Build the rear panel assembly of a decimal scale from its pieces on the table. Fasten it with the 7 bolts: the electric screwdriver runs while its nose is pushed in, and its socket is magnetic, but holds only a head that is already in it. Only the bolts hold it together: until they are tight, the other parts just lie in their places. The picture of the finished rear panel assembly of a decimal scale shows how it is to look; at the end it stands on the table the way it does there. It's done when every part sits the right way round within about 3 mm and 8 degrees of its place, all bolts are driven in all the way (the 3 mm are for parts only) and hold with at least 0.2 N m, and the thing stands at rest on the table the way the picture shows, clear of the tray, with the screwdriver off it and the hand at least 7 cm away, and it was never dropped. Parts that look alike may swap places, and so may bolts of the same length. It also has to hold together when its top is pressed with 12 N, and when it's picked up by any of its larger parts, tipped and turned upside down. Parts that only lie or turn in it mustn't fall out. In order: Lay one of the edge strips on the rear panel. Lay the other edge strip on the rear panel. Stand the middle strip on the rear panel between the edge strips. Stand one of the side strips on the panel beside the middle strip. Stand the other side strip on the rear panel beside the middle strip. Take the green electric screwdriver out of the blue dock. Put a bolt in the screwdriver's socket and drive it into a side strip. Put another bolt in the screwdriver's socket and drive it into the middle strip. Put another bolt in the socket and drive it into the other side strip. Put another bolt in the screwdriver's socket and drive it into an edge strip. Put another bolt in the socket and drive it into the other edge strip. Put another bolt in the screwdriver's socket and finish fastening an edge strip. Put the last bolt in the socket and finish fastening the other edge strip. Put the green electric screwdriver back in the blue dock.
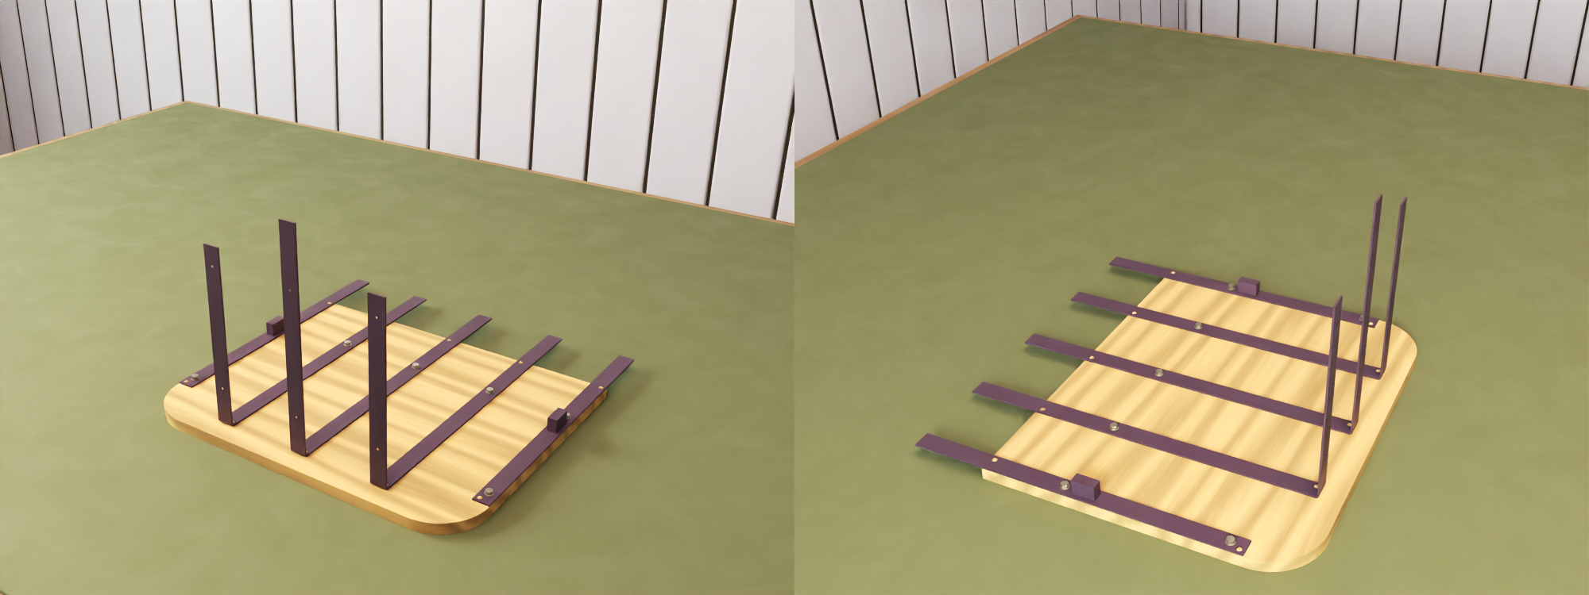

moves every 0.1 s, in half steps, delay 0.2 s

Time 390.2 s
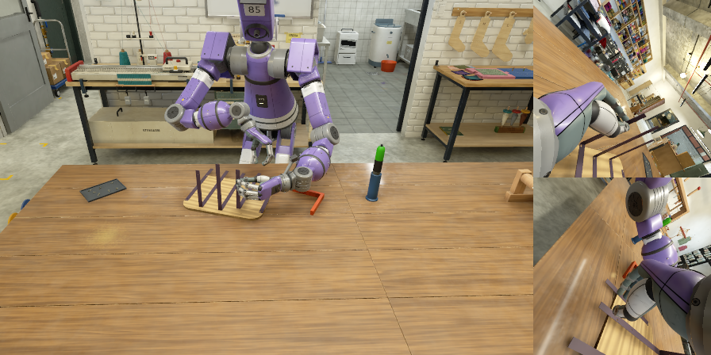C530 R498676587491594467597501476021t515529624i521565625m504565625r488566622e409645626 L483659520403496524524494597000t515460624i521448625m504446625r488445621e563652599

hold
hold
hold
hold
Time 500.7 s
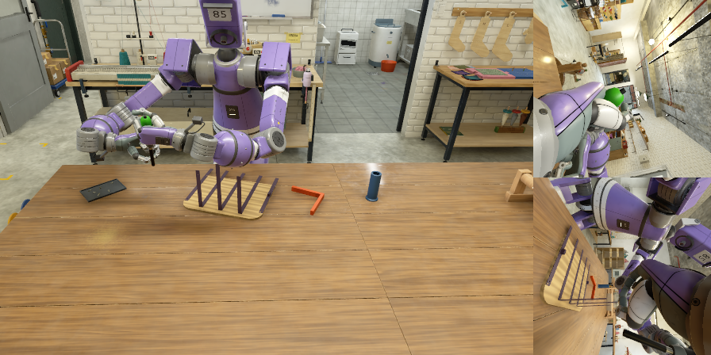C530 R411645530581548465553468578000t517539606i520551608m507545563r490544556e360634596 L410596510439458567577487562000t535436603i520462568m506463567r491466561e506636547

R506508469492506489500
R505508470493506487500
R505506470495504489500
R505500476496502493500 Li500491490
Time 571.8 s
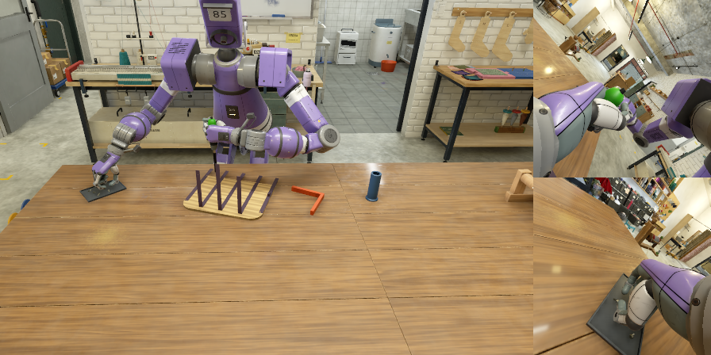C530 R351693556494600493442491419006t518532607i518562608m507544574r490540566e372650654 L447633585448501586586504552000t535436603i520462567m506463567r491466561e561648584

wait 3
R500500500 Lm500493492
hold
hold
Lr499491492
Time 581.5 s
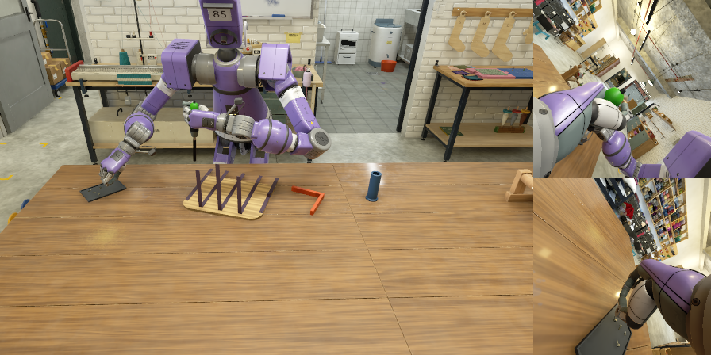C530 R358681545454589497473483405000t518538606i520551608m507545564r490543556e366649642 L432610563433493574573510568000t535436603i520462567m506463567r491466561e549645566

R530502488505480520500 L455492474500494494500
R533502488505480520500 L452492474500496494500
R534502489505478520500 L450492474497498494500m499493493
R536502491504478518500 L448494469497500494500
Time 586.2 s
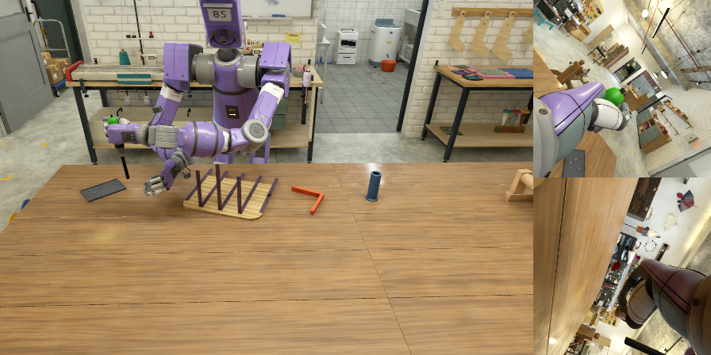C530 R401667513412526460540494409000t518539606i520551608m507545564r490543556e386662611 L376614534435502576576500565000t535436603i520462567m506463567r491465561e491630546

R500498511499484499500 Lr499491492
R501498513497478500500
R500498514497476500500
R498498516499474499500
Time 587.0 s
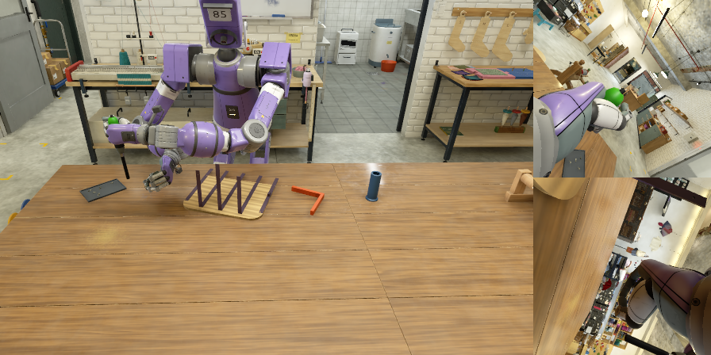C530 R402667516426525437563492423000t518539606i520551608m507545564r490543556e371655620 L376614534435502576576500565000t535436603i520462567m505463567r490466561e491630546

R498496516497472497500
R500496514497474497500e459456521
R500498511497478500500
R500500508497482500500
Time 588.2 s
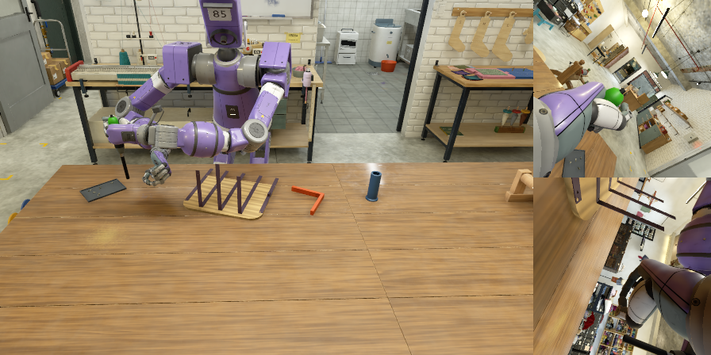C530 R402666521454523415586489450000t518539606i520551608m507545564r490543556e356640630 L376614534435502576576500565000t535436603i520462567m505463567r490465561e491629546

Lm500493493
hold
hold
Lm501493493
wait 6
Lm500493493
hold
hold
hold
hold
Lm499493493
hold
hold
Rt501505497i501494496r500500501
Rt501509495i501491494 Lm500493493
Rt501510494i502490493
Rt501511494r500500499 Li502491491
Rm500500499 Lr500491492
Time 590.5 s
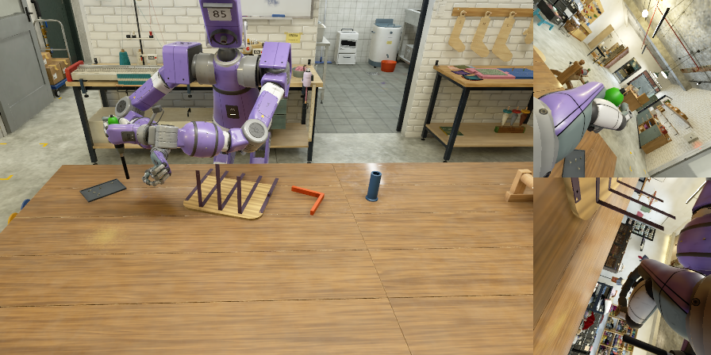C530 R402665521454523415586489450000t518539606i520551608m507545564r490543557e356640630 L376614534435502576576500565000t535436603i520462567m505463567r490465561e491629546

hold
Rr500501500
hold
Li501491490m501493493
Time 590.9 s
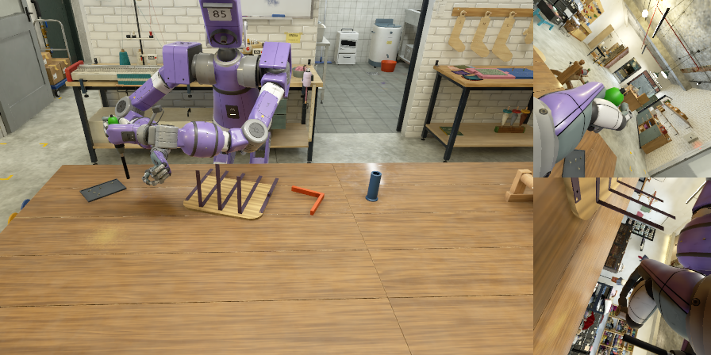C530 R402665521454523415586489450000t518539606i519551608m507545563r490543556e356640630 L376614534435502576576500565000t535436603i521462567m505463567r491466561e491629546

hold
R494500500499500501500
R483498497493500504500
R473496495489500505500 Lr499490493
R470496495487500507500 Li500492490
R468496495487502507500 Lm499493493
R468494495487502507500
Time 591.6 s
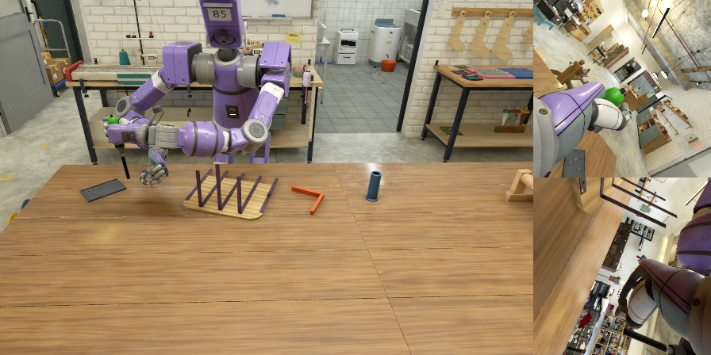C530 R399665521453519414586488451000t518539606i519551608m507545563r490543556e356640631 L376614534435502576576500565000t535436603i520462567m506463567r491465561e491629546

R468494495486502508500
R468496495486502508500
R473494495487500507500 Lr498491492
R480492497491500506500
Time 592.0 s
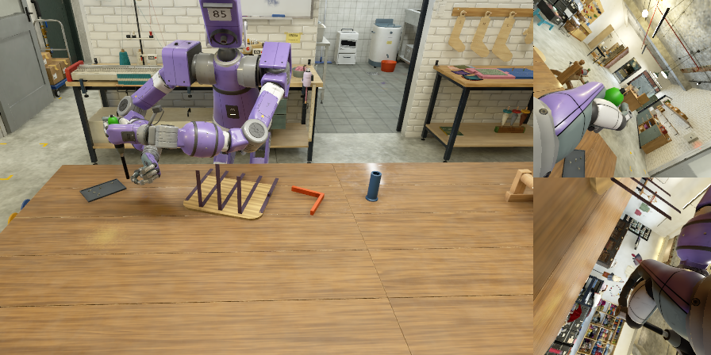C530 R392663520451507413586488451000t518539606i519551608m507545563r490543556e357641635 L376614534435502576576500565000t535436603i520462567m505463567r491465561e491629546

R487488498
R494492500499502501500 Li501492490
R499494499 Lm500493492
R500494500 Lr500491492
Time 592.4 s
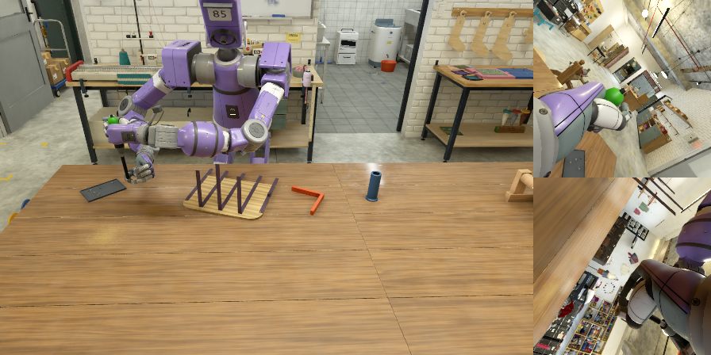C530 R388661519451500413587489452000t518539606i519551608m507545563r490543556e357640636 L376614534435502576576500565000t535436603i520462567m505463567r490465561e491629546

R499494499
hold
hold
R497498497 Li502492490
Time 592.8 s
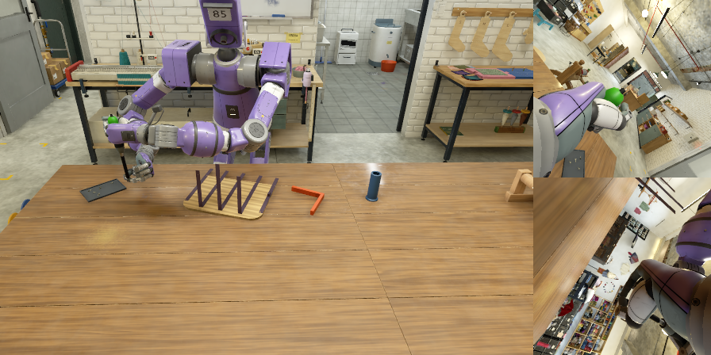C530 R387661519451500413586489451000t518539606i519551608m507545563r490543556e357640636 L376613534435502576576500565000t535436603i520462567m505463567r490466561e491629546

Lm501493493
R497498497
R497498497
R499498496
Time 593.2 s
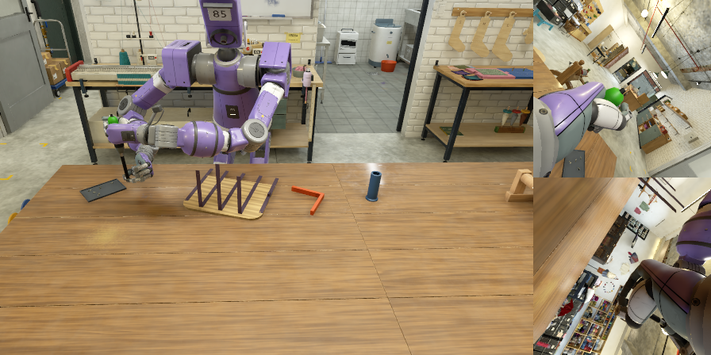C530 R387660518451500413586489451000t519539606i519551608m507545563r490543556e357640636 L376613534435502576576500565000t535436603i520462567m506463567r491466561e491629546

R499498496 Li501491490
Re494494494
Lm499493493
Rt500511494
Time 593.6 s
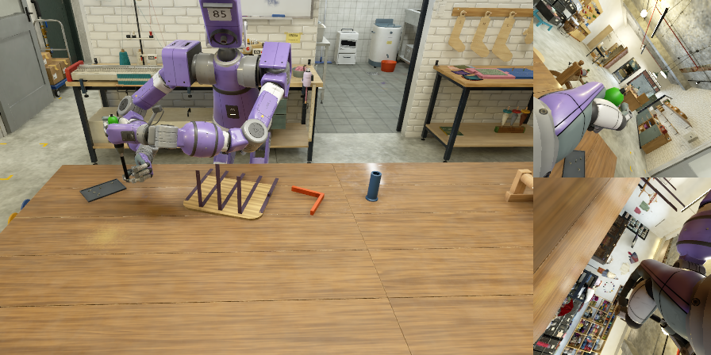C530 R387660518451499413586489451000t519539606i519551608m507545563r490543556e357640635 L376613534436502576576501564000t535436603i520462567m506463567r491465561e491629546

Li501491490
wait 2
Lm500492493
Lr499490493
R500500500
R501500501
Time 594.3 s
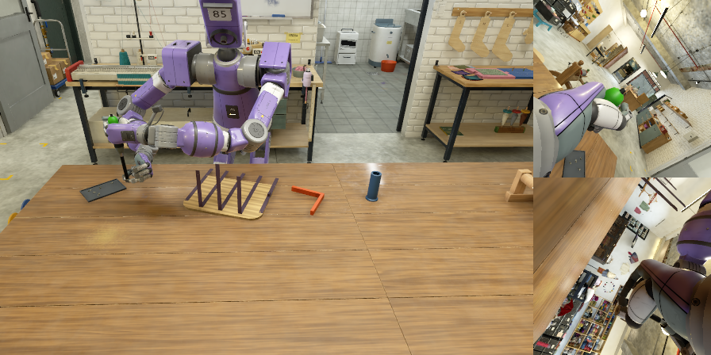C530 R387660517451499413586489451000t519539606i519551608m507545563r490543556e356640635 L376613534436503576577501564000t535436603i520462567m505463567r491465561e491629546

R501500501503500497500
R504500501509498494500
R504498501516498490500 Li500491490
R501496501520498489500
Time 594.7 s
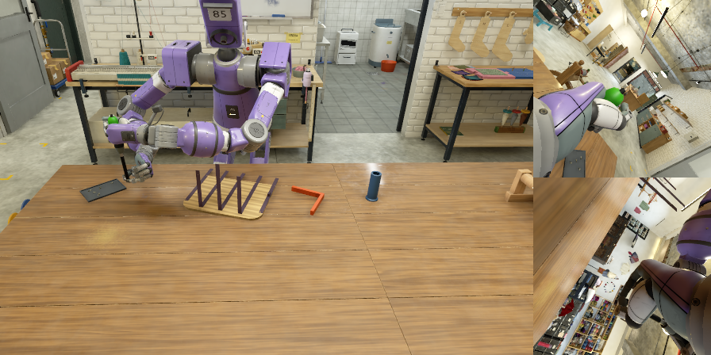C530 R387661518451501413586488451000t519539606i519551608m507545563r490543556e356640635 L376614534436503576576501564000t535436603i520462567m505463567r490465561e491629546

R501496501523498489500
R501496501524498488500 Lr499491492
R501498501516502490500
R501498501507510496500 Li501492490
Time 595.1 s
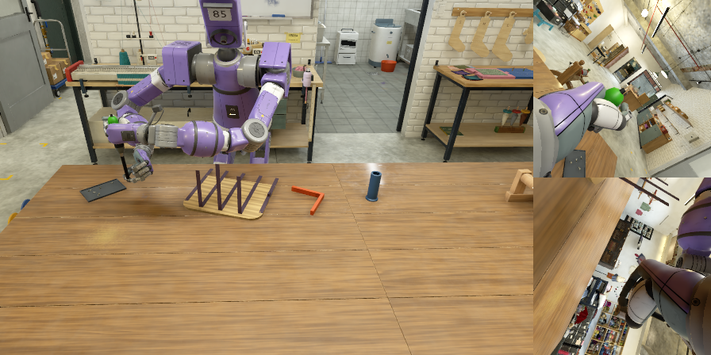C530 R388661518453518414586489450000t519539606i519551608m507545563r490543556e352634633 L376614534435503576576500565000t535436603i520462567m505463567r490465561e491629546

R503498500501518499500
R501498499501524499500 Lm501493493
R501498499503528500500i502489493
R501498499503532500500
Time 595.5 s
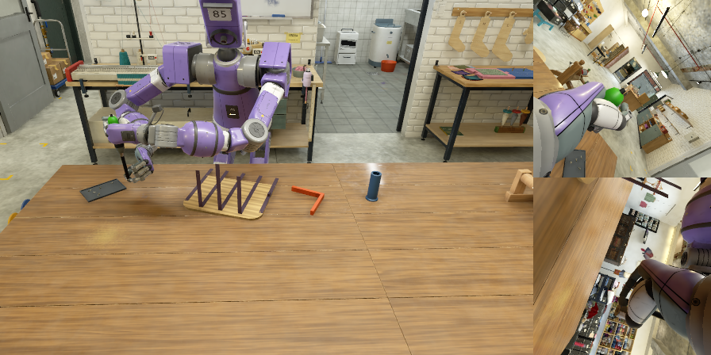C530 R388661518446524420581488442000t519539606i519551608m507545563r490543556e351633630 L376614534435503576576500565000t535436603i520462567m505463567r490465561e491629546

R501500499503534500500 Li502491490
R501502499503534500500
R501500499501532499500
R503500497501534499500e546546467 Lm500493493
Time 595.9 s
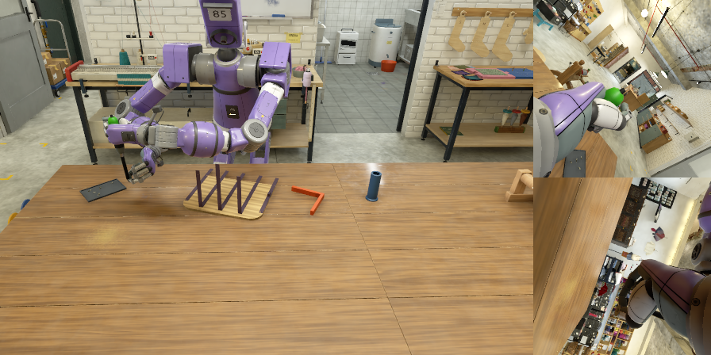C530 R387661518429526435565490425000t518539607i520551608m507545563r490544556e357641626 L376614534435503576576500565000t535436603i520462567m506463567r490465561e491629546

R503500497503534500500
R503500497503534500500
R501500499503534500500
R500500497503534500500 Lm499493493
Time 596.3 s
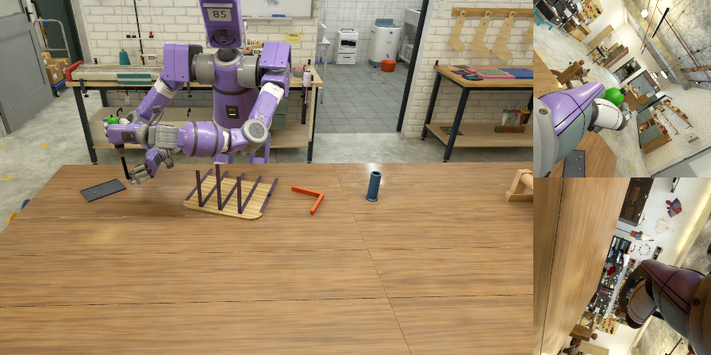C530 R387661519415527455544491411000t518539607i520551608m507545563r490544556e367651619 L376614534435502576576500565000t535436603i520462567m506463567r490465561e491630546

R500500497501534499500 Li501491490
R500500497501534499500
R500500497503534500500
R500500497503532500500
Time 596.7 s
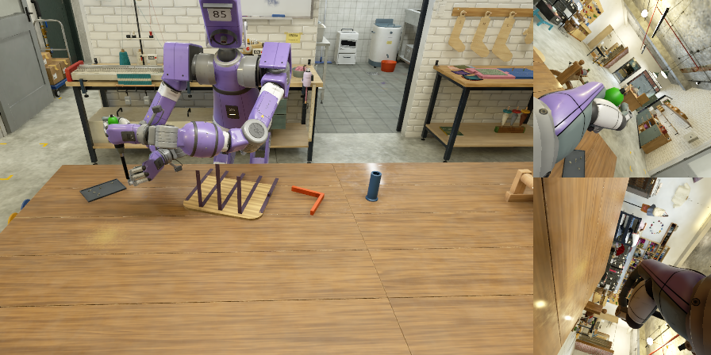C530 R386661519407528478521492403000t518539607i520550608m507545563r490544556e379658611 L376614534435502576576500565000t535436603i520462567m505463567r490465561e491629546

R501500499503528500500i502490492
R501500499501524499500
R501498499500514500500
R500498500 Lm500493493
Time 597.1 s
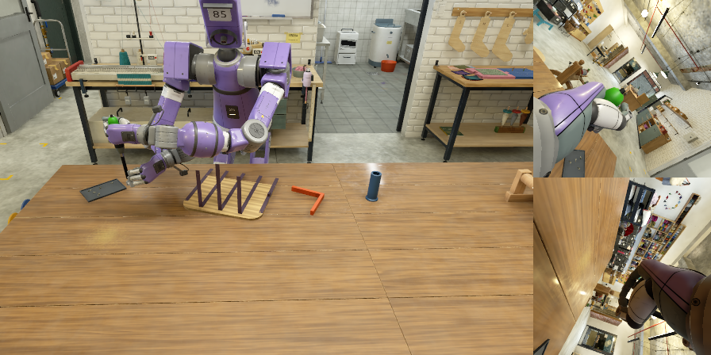C530 R386661520404528500499494400000t517539607i519551608m507545563r490544556e390661603 L376614534435502576576500565000t535436603i520462567m505463567r490466561e491630546

hold
hold
Li500491490
hold
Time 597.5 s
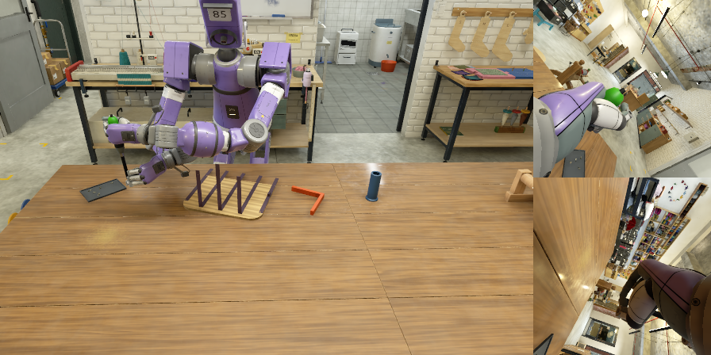C530 R387661520404528503495494400000t517539606i519551608m507545563r490544556e392662601 L376614534435502576576500565000t535436603i520462567m505463567r490465561e491629546

Lm501493493
Rt501509495i502492494
Rt501507496i501493495
Rt501506497i501494496 Li501492490
Rt500505497i499495496
R500500500t501504498i498496497
R500502500t501504498 Lm500493493r500490493
